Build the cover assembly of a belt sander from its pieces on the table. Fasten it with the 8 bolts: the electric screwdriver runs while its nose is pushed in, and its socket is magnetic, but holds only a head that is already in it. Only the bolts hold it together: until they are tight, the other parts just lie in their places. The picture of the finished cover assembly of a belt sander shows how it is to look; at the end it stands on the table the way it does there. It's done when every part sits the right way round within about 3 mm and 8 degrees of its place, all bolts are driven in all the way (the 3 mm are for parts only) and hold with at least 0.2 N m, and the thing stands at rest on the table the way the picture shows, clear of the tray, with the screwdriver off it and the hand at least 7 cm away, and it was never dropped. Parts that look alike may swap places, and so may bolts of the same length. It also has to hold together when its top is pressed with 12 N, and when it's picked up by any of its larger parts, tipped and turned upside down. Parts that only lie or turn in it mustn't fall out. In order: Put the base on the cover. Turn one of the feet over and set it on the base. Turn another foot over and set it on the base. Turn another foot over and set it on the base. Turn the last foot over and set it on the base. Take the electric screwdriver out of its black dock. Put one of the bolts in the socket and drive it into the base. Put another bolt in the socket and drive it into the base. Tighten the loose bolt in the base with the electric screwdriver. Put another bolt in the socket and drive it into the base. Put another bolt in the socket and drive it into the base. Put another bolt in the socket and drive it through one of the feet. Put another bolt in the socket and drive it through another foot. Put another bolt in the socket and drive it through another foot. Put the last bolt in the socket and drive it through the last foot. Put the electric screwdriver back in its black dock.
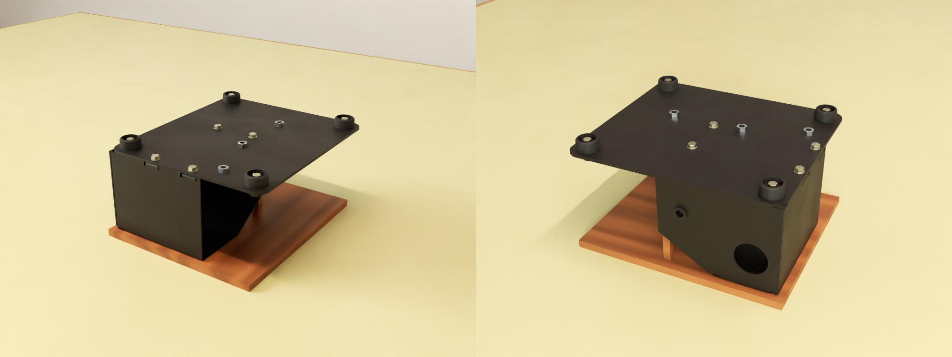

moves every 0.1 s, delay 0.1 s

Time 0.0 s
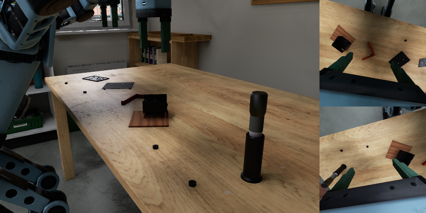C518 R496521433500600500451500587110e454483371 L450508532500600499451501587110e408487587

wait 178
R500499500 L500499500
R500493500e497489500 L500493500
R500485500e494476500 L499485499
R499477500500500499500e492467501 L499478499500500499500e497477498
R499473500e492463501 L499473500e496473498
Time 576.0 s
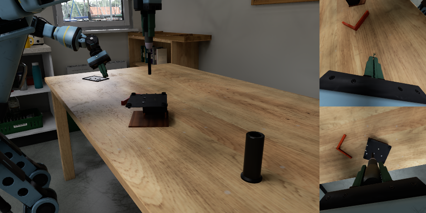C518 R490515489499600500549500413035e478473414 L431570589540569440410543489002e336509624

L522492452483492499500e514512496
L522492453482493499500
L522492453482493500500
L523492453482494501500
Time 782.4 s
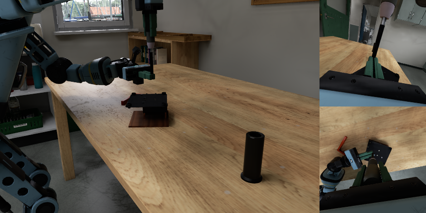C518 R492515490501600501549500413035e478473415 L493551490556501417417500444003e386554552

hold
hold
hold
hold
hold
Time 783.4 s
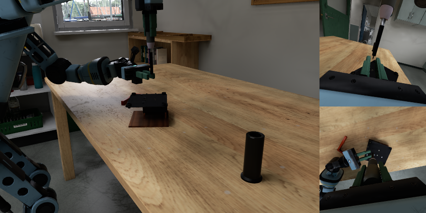C518 R491515490501600501549500413035e478473414 L490551494556501417417500444015e383555555

R490502486 L478502532501500504500
R485507479 L475503538503500506486
R480512473 L474506542504500510500
R477515469 L473507544504499513500
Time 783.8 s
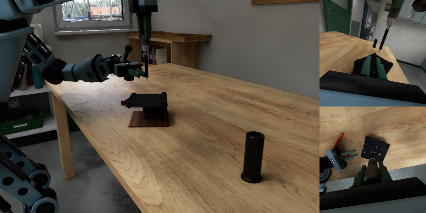C518 R485518481501600501549500413035e475476405 L479552510556510418418494443000e374557571

R475517467 L473508544505499514500e476495537
R477518469 L473508544505499514500
R482517474 L473509544505498514500
R487515481 L473509545505497514500
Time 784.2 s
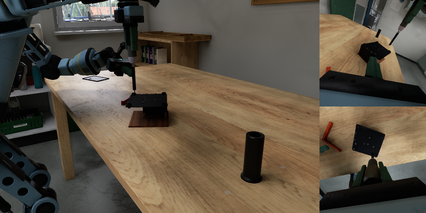C518 R475526468501600501549500413035e470480391 L467556530555528421423481440000e363554587

R491513489 L473509544505497515500
R495510494 L473508543506497515500
R498506497 L474508544506497514500
R500503499 L473508545506497514500
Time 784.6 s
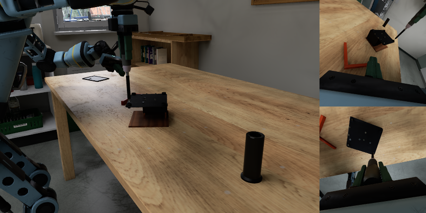C518 R473531464501600501549500413035e468483387 L455560549550547427431470434000e352547600

L473508545506496514500
L473508544506495514500
L472508544506495513500
L472508544507495513500
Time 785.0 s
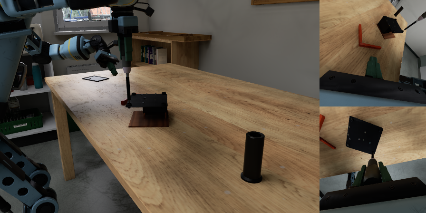C518 R473531464501600501549500413035e468483387 L443563569544563436444464426000e343538610

L472508544507494513500
L472507545507493513500
L473507545507493513500
L473507545507494512500
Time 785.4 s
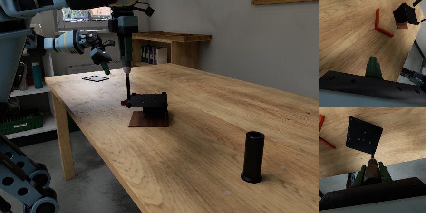C518 R473531464501600501549500413035e468483387 L431566589536577447459463417000e334529616

L472507546508493512500
L472507546508492512500
L472507546508492512500
L471507546508492511500
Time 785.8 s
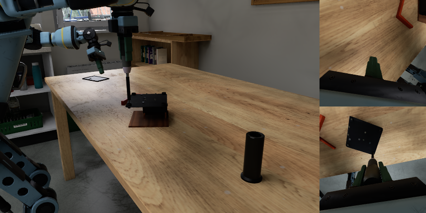C518 R473531464501600501549500413035e468483387 L419569609527588461475467409000e328522619

L471506547509492510500
L471506546509492510500
L472506545509492510500
L472506545509491510500
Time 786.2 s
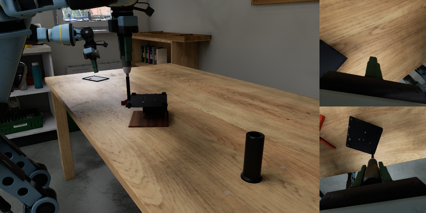C518 R473531464501600501549500413035e468483387 L406572630517595476491477403000e324516621

L472506546509491510500
L472506546510491509500
L473506544510491508500
L475508540509492507500
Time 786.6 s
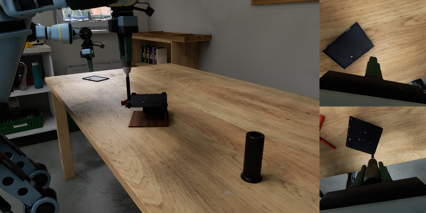C518 R473531464501600501549500413035e468483387 L394574650506599491508491401000e322513621

L480512532507494506500
L486515522506496504500
L493515512504498502500
L496514506502499501500
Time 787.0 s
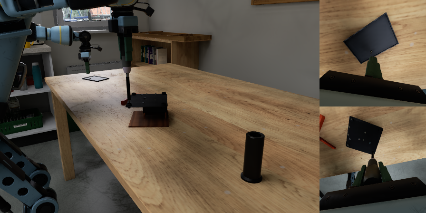C518 R473531465501600501549500413035e468483387 L388580660500600500515500401000e323514621

L499511502
L500507500
hold
hold
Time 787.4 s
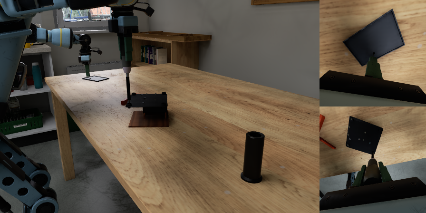C518 R473531464501600501549500413035e468483387 L387584661500600500515500401000e323515621

hold
hold
hold
hold
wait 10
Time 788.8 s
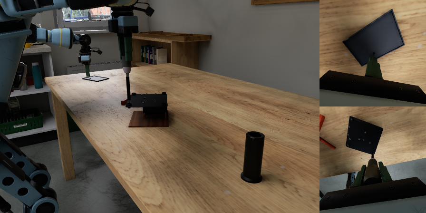C518 R473531464501600501549500413035e468483387 L387583661500600500515500401000e323515621

hold
hold
hold
hold
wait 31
